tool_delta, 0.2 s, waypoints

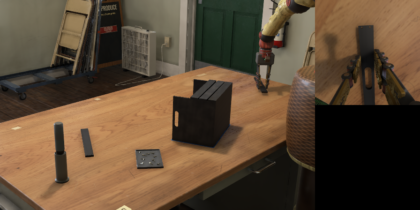R 588 739 2382, 0 100 0, -100 0 4, 30. Base. Camera 778, 0 34 94, 100 -1 0

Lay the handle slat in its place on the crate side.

R560548440500501461490 B500499500
